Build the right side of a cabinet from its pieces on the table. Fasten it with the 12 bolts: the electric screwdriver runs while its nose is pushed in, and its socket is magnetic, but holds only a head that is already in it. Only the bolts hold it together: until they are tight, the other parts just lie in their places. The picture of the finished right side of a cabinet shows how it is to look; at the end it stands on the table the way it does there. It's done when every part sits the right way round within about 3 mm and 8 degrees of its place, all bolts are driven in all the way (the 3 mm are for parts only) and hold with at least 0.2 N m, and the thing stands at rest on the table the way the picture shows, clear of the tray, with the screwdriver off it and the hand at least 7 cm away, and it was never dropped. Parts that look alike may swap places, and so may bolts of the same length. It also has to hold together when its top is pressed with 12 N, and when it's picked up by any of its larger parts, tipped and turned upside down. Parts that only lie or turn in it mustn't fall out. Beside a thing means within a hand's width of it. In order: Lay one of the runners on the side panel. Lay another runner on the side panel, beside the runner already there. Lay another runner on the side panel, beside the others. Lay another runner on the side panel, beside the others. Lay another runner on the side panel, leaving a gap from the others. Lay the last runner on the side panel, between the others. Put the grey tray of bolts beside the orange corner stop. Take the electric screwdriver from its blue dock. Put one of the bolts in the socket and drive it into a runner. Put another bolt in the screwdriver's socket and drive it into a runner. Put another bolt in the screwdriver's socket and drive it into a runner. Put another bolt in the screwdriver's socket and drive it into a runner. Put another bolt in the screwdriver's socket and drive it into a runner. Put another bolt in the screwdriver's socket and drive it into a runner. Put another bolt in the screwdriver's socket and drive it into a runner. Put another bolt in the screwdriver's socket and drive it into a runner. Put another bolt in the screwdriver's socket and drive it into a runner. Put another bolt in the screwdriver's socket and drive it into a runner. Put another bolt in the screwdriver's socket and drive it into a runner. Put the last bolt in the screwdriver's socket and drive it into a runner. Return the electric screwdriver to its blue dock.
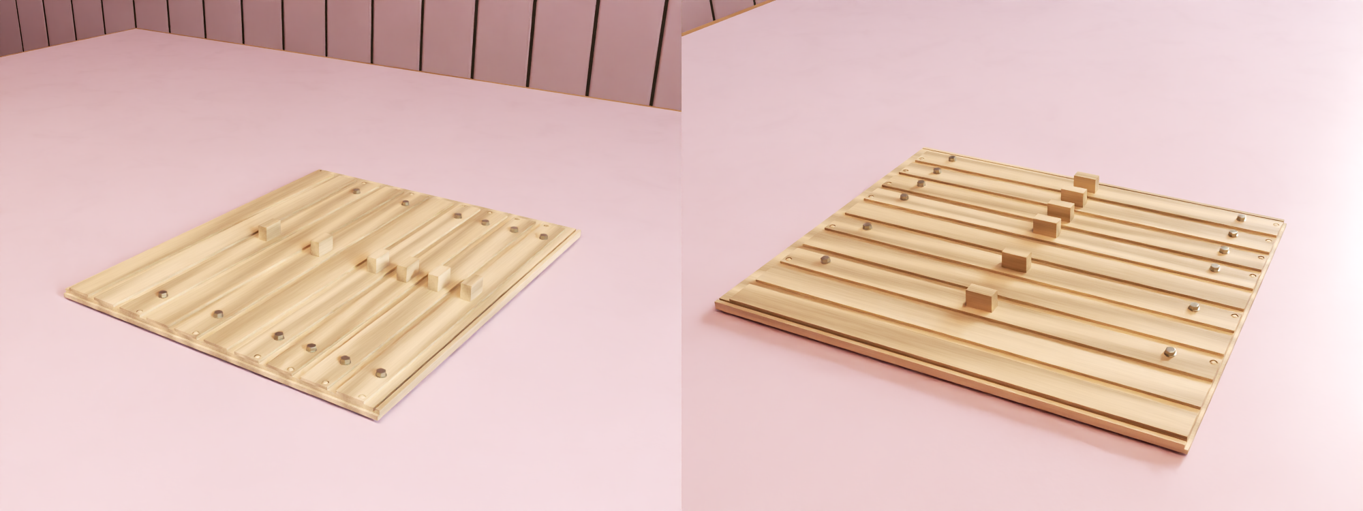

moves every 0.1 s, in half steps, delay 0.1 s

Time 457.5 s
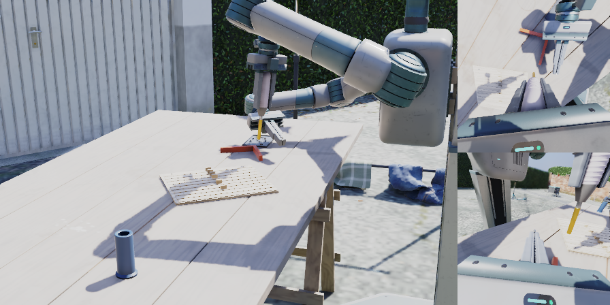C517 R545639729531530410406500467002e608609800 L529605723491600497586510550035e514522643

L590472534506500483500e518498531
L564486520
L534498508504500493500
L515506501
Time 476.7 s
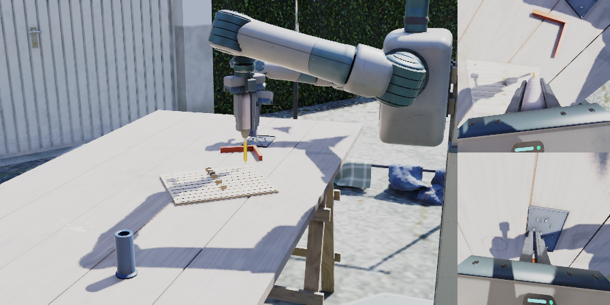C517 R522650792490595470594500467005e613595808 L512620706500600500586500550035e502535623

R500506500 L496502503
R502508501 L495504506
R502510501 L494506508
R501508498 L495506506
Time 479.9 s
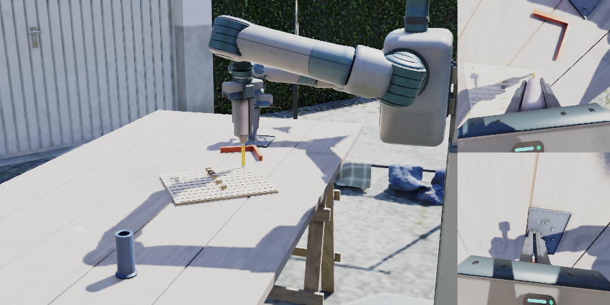C517 R521653792490595470594500467005e613596808 L511625707500600501586500551035e502538625

hold
L498508499
R501498498500500500491
hold
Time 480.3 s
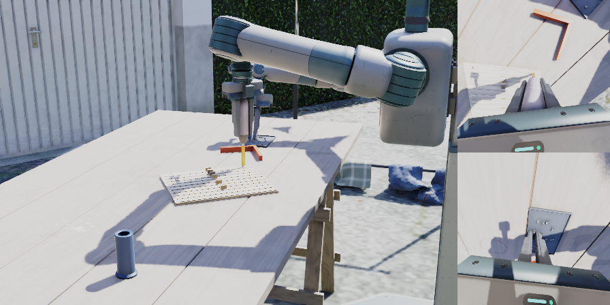C517 R522653791490595470594500467009e613596808 L510626708500600500586500550035e502538626

L501506498
hold
L501506498
hold
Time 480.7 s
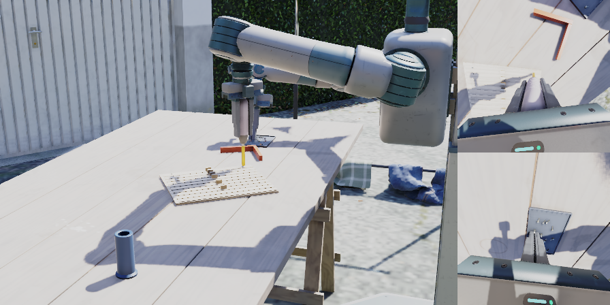C517 R522653791490595470594500467002e613596808 L510626708500600500586500551035e502538626

hold
L501506498
hold
L501508498
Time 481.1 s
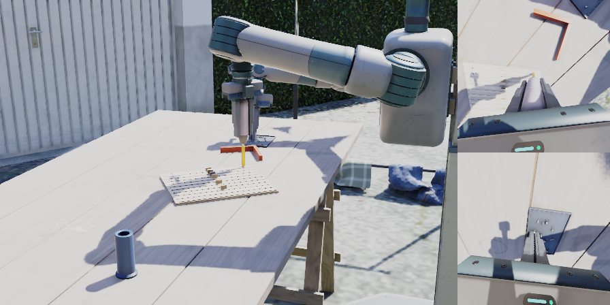C517 R522653792490595470594500467002e613596808 L510626708500600500586500551035e502538625

hold
hold
hold
hold
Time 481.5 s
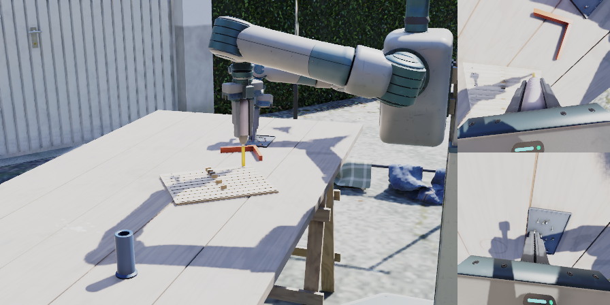C517 R522653792490595470594500467002e613596808 L510626708500600500586500551035e502539625

R501496498
R501490498
R501486498
R500482500 L499506497
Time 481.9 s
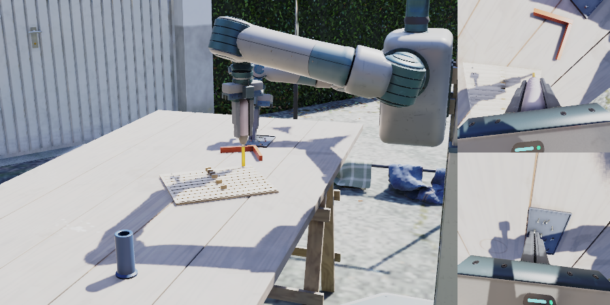C517 R522653792490595470594499467002e613596808 L510626708500600500586500551035e502539625

R500482500
R500484500
R501486498
hold
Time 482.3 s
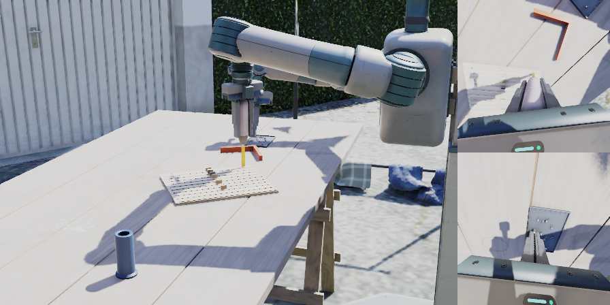C517 R522650792490595470594500467002e613595808 L510626707501600500586499551035e501539625

hold
hold
hold
hold
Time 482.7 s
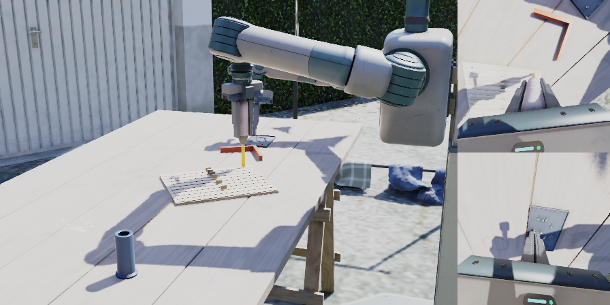C517 R522649792490595470594500467002e613595808 L510626707501600500586499551036e501539625

hold
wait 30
R501494498 L501504498
R501486498 L501502498
R502476492497506496500 L503498499498500504500
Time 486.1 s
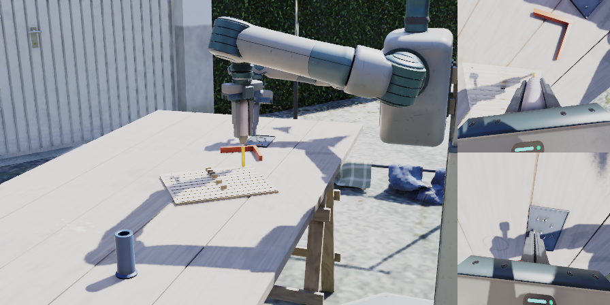C517 R522649792490595470594499467002e613595808 L510626707501600500586499551036e501539625

R506470483492518489500 L506496501496500509500
R512470466482538478500e486490497 L514498507491500518500
R520476447471558463500 L523502512486500529500
R525482432464574451500 L531504518482500536500
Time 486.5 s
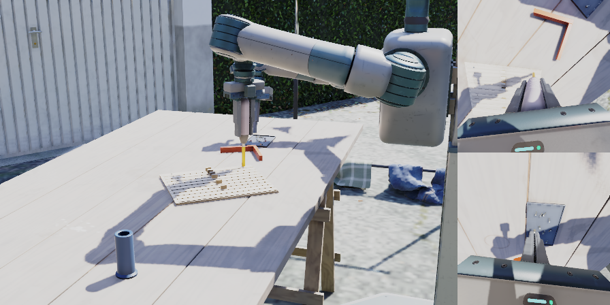C517 R522645790492594467591493459002e612593808 L511626708497600498586504551036e503537628

R530488421460582440500 L537506520478500540500
R530490417462586432500 L537506520479500539500
R531492415464586424500 L536508518479500539500
R530492417468582417500e482518487 L530506515484500532500
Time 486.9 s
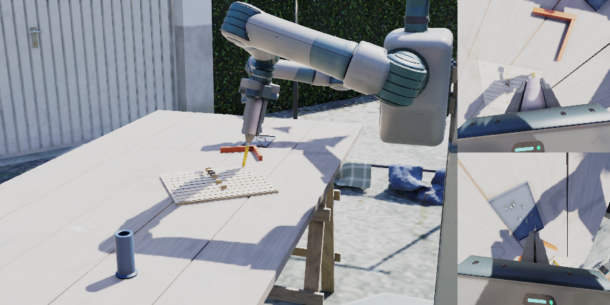C517 R527643778502586449556457429002e610595807 L517626712475596485582529548036e512531646

R530492417469578413500 L526502511488500523500
R530490417474574409500 L522490509494500513500
R530488417476570403500 L522474509
R530488417479564398500 L530456515504500496500
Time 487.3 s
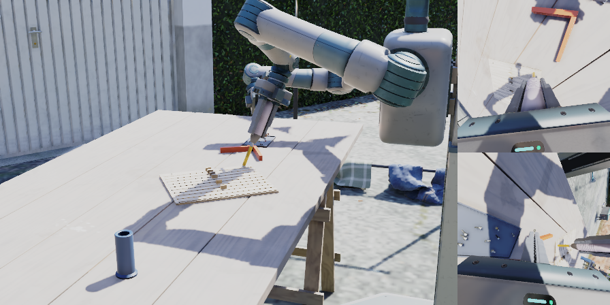C517 R532642764513572431492432427002e608598805 L521628714461589476577546545035e520529659

R529488419483558395500 L545440522511500483500e501472485
R528486420485552394500 L561426530517500470500
R529486423489546392500e485518486 L574414539524500461500
R530486421490538399500 L582410543527500455500
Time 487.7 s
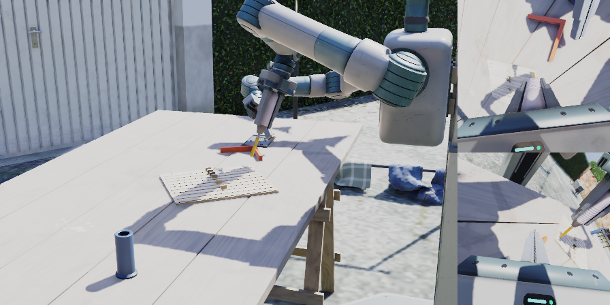C517 R537641751524552418431450448002e606602802 L528619718467592480580538547035e521525658

R528488420492530413500 L582410545527500455500
R527490424495520437500 L572422540522500460500
R524494429497510461500 L556442532518500469500
R520496441 L535468520512500479500
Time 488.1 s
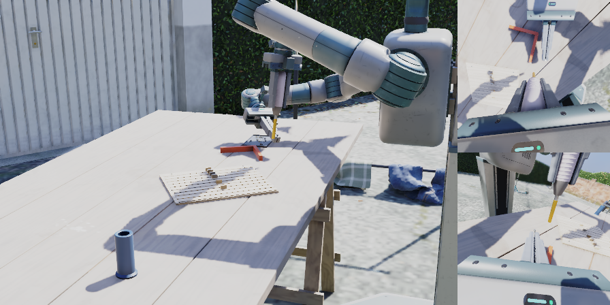C517 R542639738530534411407492465002e606605801 L541605726491599495586510551035e518523651

R517498453499502493500 L518490509
R512498468 L506502501
R507498481 L504506497
L502504496
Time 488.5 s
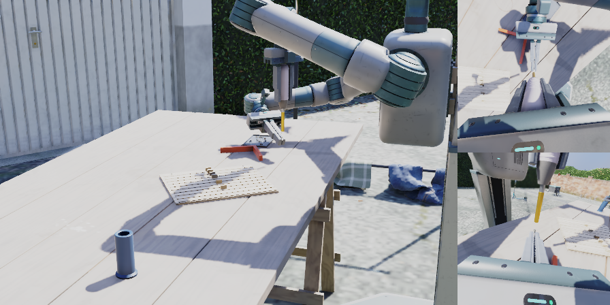C517 R545639729531531410406500467002e607607801 L545602729500600500586500551035e516524649

hold
hold
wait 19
L502498496
R501498498 L502506496
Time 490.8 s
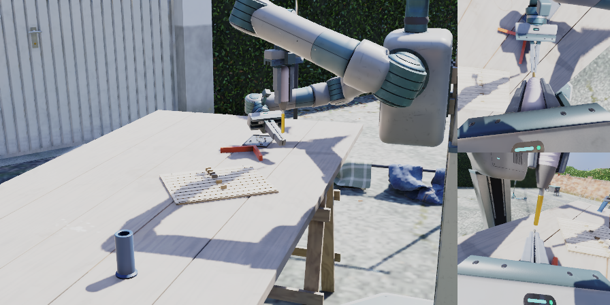C517 R545639729531531410406500467002e608607801 L545603728500600500586500551035e516525649

R500498500 L502512496
L501516498
R499498502 L501516498
L501512498
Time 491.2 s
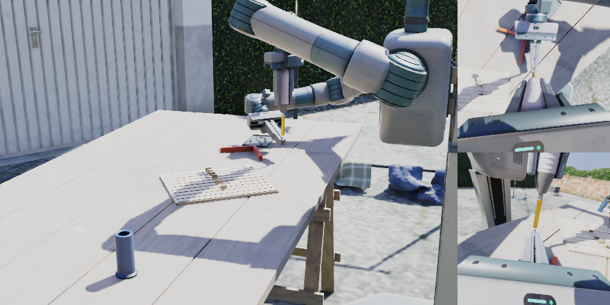C517 R545639729531531410406500467002e607607801 L545606728500600500586500551035e516526649

R501496498 L502506496
L502502496
L502502496
hold
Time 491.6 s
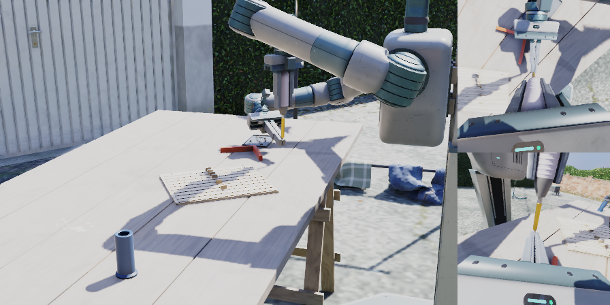C517 R545639729531531410406500467002e607607801 L545607728500600500586500551035e515527650

R500494496
R501494494
R502494492
R504494493
R503494495502500501500
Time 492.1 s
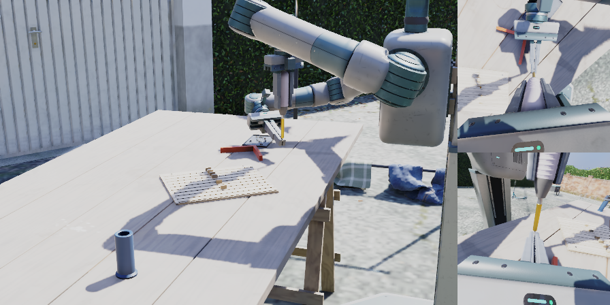C517 R545639729531532410406500467002e607607801 L545607728499600500586500551035e515527650

R501494498507500504500
R500494500513500504500
R499496502519500507500
R498496504521500506500
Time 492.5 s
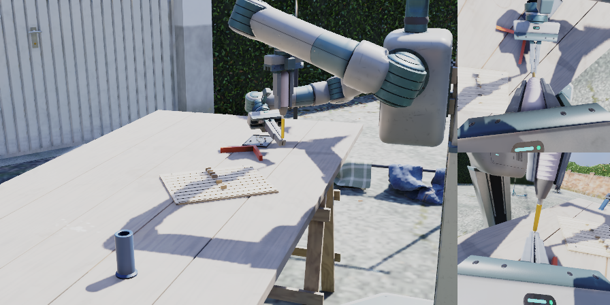C517 R545639728531535412406500467002e608606801 L545607728500600500586500551035e515527650

R498496504521500508500
R500494504517502506500 L501498498
R501494503512502504500
R502496501508500502500
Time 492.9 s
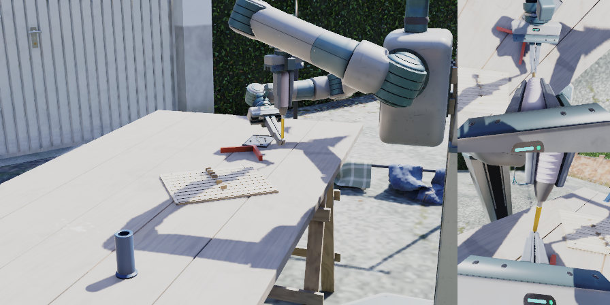C517 R544639729529547417406500467002e608602803 L545607728499600501586500551035e515527650

hold
hold
hold
hold
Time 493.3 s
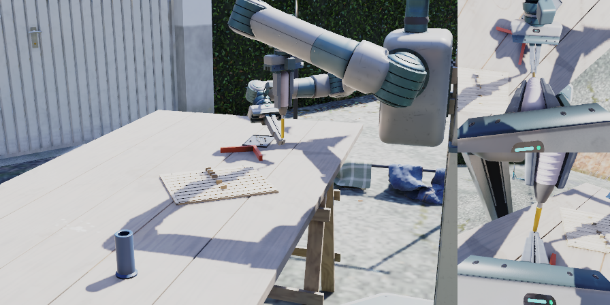C517 R544639730529551419406500467002e608601804 L545607729500600501586500551035e515527650

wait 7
L501498498500490500500
L501498498500456500500
L501498498500422500500
L502498496500398500500
L504498497500412500500
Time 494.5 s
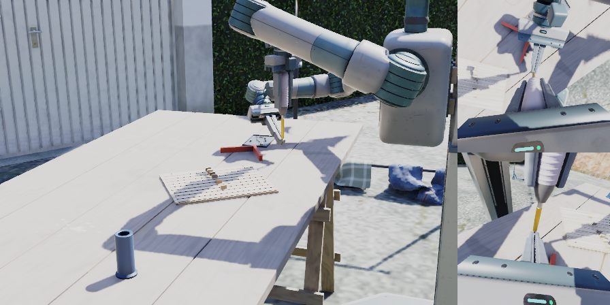C517 R544639730529551419406500467001e608601804 L545608729500600500574500567035e516526650

L502498496500476500500
L502498496500544500500
L502498496500592500500e487528503
L500498496500608500500
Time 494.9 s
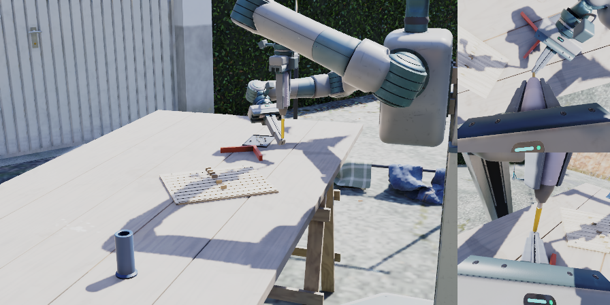C517 R545639730529551419406500467002e608601804 L545607729500600500555500583035e517524650

L502498496500612500500
R501498498 L502496496500612500500
L501496498500612500500
L501494498500596500500
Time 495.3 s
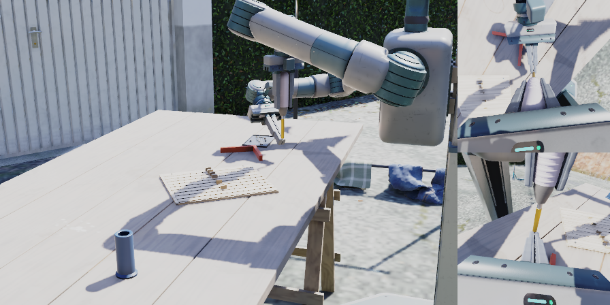C517 R544639730529550418406500467002e608601804 L545608728500600501594500534035e514529650

L501494498500546500500
L502494496500500500500
L502494496501480498500
hold
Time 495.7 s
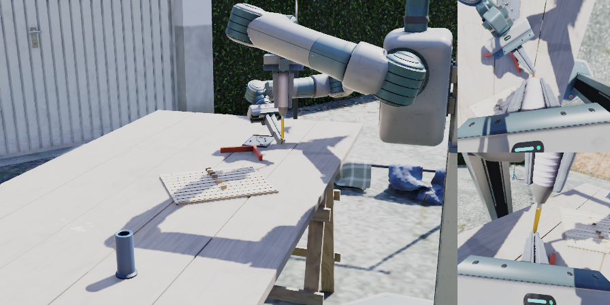C517 R544639730529550418406500467002e608601804 L545608729500600500600500498035e513532650

hold
L502494496500498500500
hold
hold
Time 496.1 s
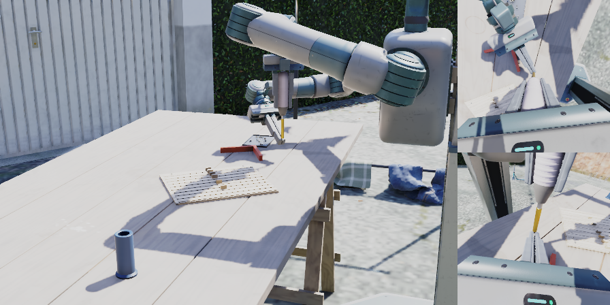C517 R544639730529550418406500467002e608601804 L545608728500600501600500504035e513532649

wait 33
R501500498502500501515
R501500498502500501508 L502496496
hold
hold
hold
hold
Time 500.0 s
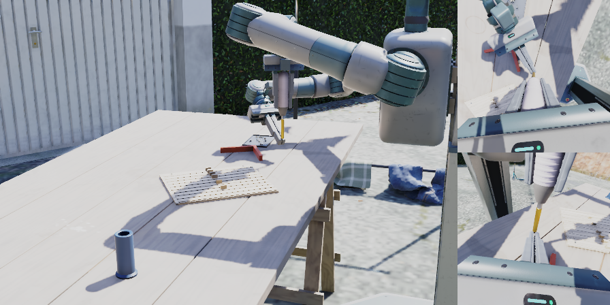C517 R544639730529550419406500467003e608601804 L545608728500600501600500505035e513532649

L501494498
R502496501 L501492498
R499496506 L499488497
R494498521 L494484495
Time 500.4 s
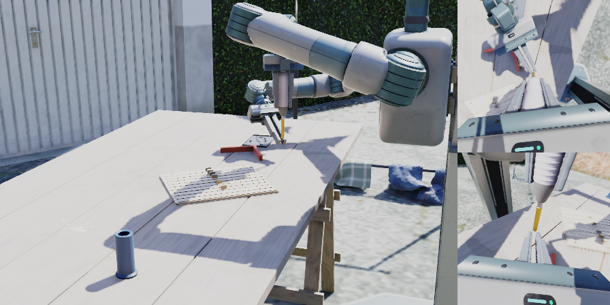C517 R544639730529551419406500467010e608601804 L545607728500600501600500505035e513532650

R488500538505502498500 L481482488500496500500
R482504558517506493500 L457484474500492500500
R481510571532510485503 L432490462500488500500
R481514575554516476503e471442508 L409500450500486500500
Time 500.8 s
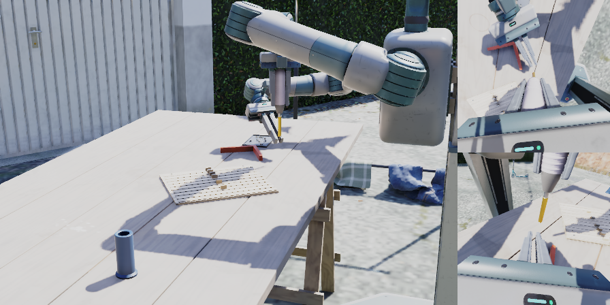C517 R542640737528554421405504469010e607599804 L540605726500600500600500507035e512531647

R481516575572524471495 L396510444500484500500
R481518578587530469500 L390514439500482500500e465516427
R482518581591536474500 L389514436499482502500
R484516581593542479500 L388514438499482502500
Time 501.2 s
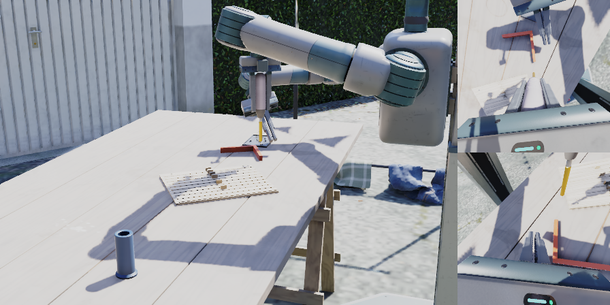C517 R538643751530577444405529489005e603589806 L523607717501600501599499517035e506533635

R484512581594546486500 L385514439499482502500
R481510582592550494500 L383516440500482500500
R479510583591550501500 L381514439500482500500
R481510580585550509500 L381514439502482501500
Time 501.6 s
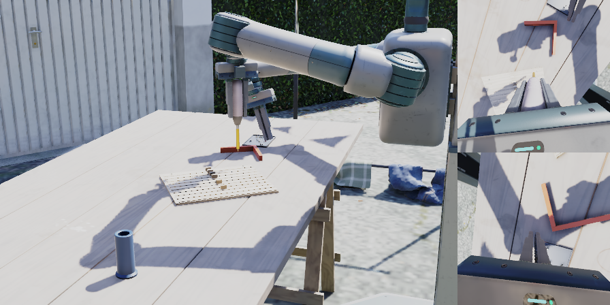C517 R535646765526595484410530532005e598579805 L503611707501600500596499527035e502536623

R482510572575544511500e469476487 L380512440501482503500
R487512554559534511500 L383510440499482502500
R493514537540524509500 L385510439499482502500
R497512519523512507500 L385510439499482502500
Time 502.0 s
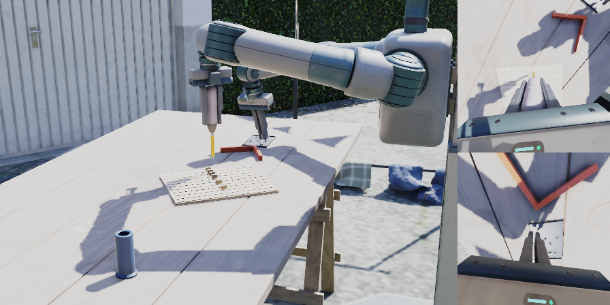C517 R532648776521596519421506561005e593574804 L483613697501600500593499537035e499540614

R501512507 L385512439501480503500e492520476
L391514441501482503500
R501504498500500500500 L403514448502484501500
L427516462500490500500
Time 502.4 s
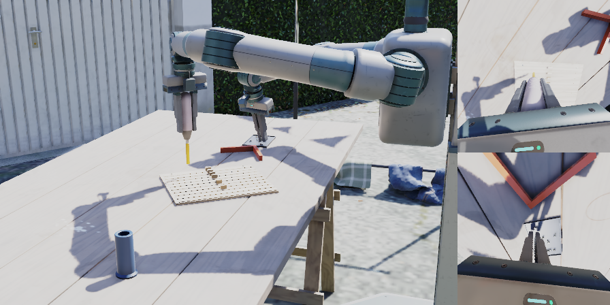C517 R532650778520595524423499564005e592575803 L464616687500600500588500547035e498543609

R501500498 L453516474499492502500
L478514487499496502500
L493508492
L500504496
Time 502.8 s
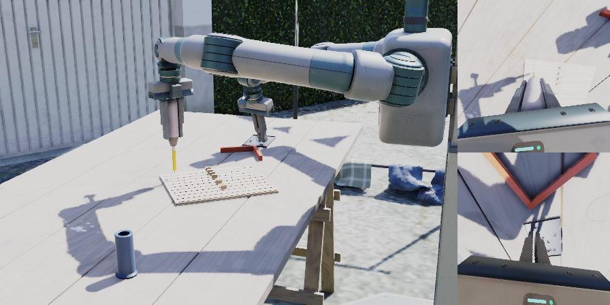C517 R532650778520595524423500564005e592575803 L455620682500600500586500551035e497546608

hold
hold
hold
hold
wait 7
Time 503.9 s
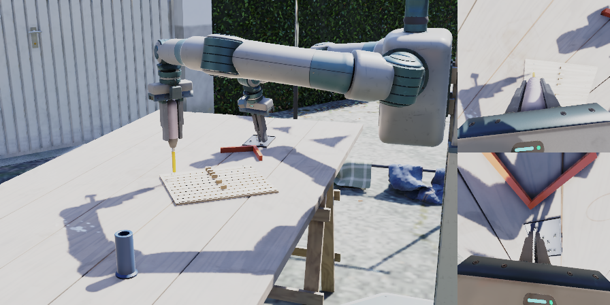C517 R532650778520595524423500564005e592575803 L455621682500600500586500551035e497547608

hold
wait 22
L501496498
R501500498 L499498502
R502504496 L497502505
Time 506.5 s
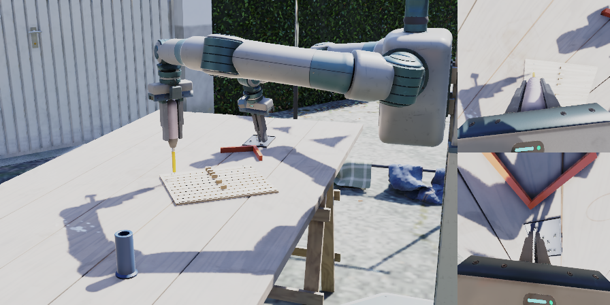C517 R532650778520595524423500564005e592575803 L455621682500600500586500551035e497547608

R504508497 L496506509
R504510497 L497510510
R503508499 L499510506
R501506498 L501508503
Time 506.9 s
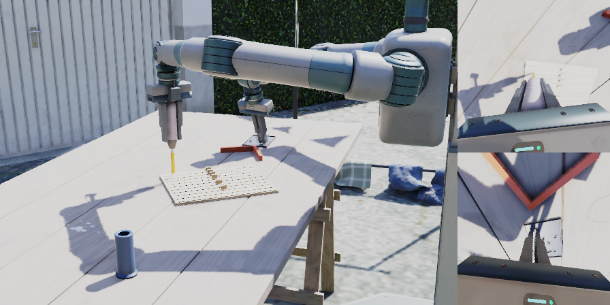C517 R532652778520595524423500564005e592576803 L454622684500600500586500551035e497548610

R502504496 L501506498
R502502496 L501502498
hold
hold
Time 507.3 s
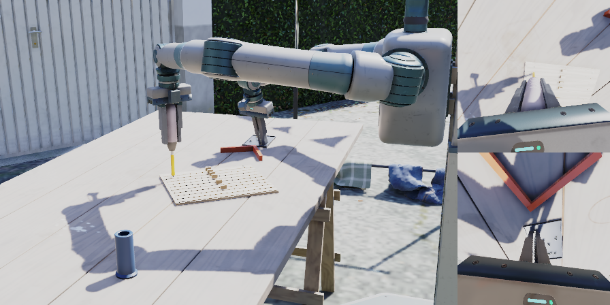C517 R532653778520595524423500564005e592577803 L454624684500600500586500551035e497549610

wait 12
R503500499 L503498499
R504502497 L503502499
L501506498
R504502497500500500504 L500508496
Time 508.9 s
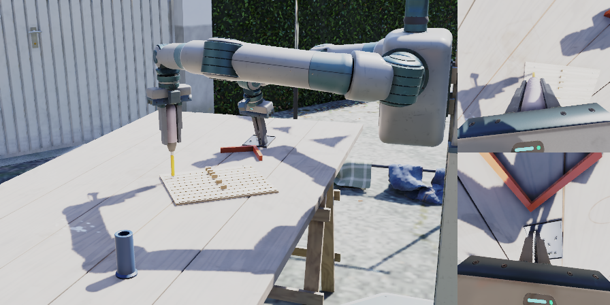C517 R532653778520595524423500564005e592577803 L454624684500600500586500551035e497549611

R503504499500500500505 L500510496
L503510495
R503502499500500500497 L504508497
R503502499500500500490 L505508498
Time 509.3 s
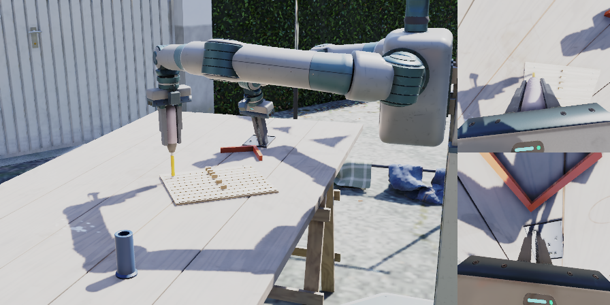C517 R532653778519595524423499564010e592577803 L454625684500600501586499551035e497550610

L503508499
L500508500
L501508498
hold
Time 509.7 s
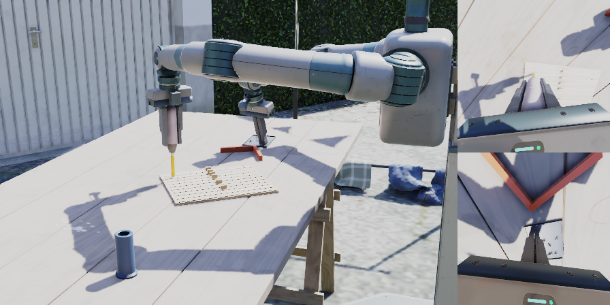C517 R532653778519595524423500564002e592577803 L454625684500600501586500551035e497550611

L502508496
hold
L502508496
hold
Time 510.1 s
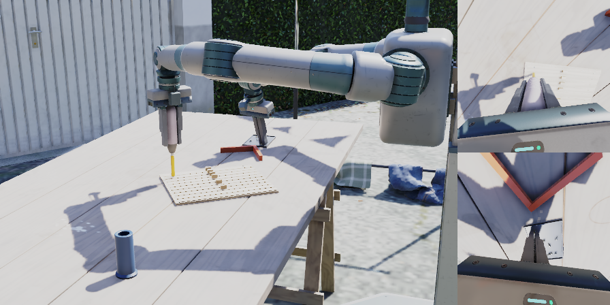C517 R532653778519595524423500564002e592577803 L454626684500600501586500551035e497550611

L502508496
hold
hold
L502508496
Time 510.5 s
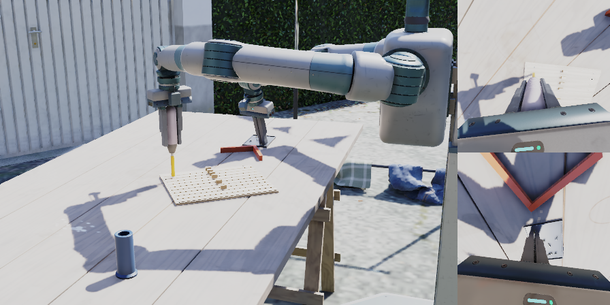C517 R532653778519595524423500564002e592577803 L454626684500600501586500551035e497550610

hold
hold
L502508496
hold
